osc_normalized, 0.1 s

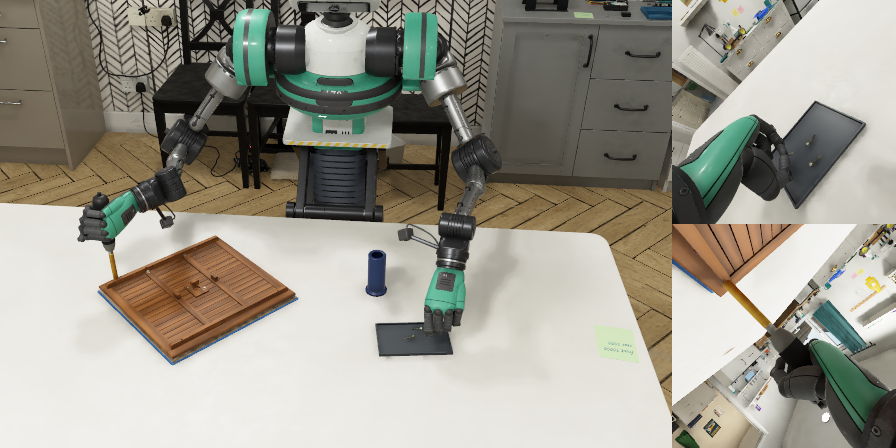R 551 -517 170, 8 -100 -3, 97 8 -24, 0, tips 37 65 102, 20 37 69, 5 35 70, -9 29 68, -21 28 68. L 660 248 21, 5 -1 -100, -98 20 -5, 0, tips 18 -39 106, 20 -51 108, 6 -44 64, -10 -43 57, -22 -42 51. Base. Camera 1855 156 1027, -84 -7 -53, -9 100 0

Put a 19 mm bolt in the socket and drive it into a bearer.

[-0.001, 0.002, 0.005, 0.000, 0.000, 0.000, 1.00, 0.000, 0.000, 0.000, 0.000, 0.000, 0.000, 0.000, 0.000, 0.000, 0.000, 0.000, 0.000, 0.000, 0.000, 0.000, 0.000, 0.000, 0.000, 0.000, 0.000, 0.000, 1.00, 0.000, 0.000, 0.000, 0.000, 0.000, 0.000, 0.000, 0.000, 0.000, 0.000, 0.000, 0.000, 0.000, 0.000, 0.000, 0.000, 0.000, 0.000]
